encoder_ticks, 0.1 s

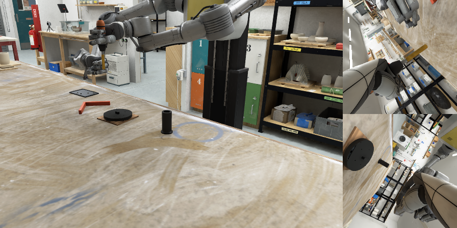R joints 46 59 -81 86 18 48 -42, 664 -168 205, 75 65 -9, -65 76 7, 0, tips 19 45 122, 20 56 123, 7 48 68, -11 47 60. L joints 72 26 -86 99 -13 -72 12, 730 -59 346, 92 38 -11, -37 92 9, 0, tips 22 -64 115, 22 -41 73, 6 -40 73, -10 -36 68. Torso joints 782. Base. Camera 1307 857 457, -69 -63 -35, -67 74 1
2574,2723,1124,3023,2250,2592,1573,0,19,45,122,20,56,123,7,48,68,-11,47,60,2865,2348,1067,3171,1898,1226,2180,0,22,-64,115,22,-41,73,6,-40,73,-10,-36,68,782,0,0,2048

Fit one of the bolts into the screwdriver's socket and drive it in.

2610,2700,1063,2997,2213,2628,1608,0,20,51,119,21,52,121,7,48,68,-11,47,60,2865,2349,1069,3174,1902,1226,2179,0,24,-71,111,22,-49,58,7,-49,63,-11,-45,58,782,0,0,2048
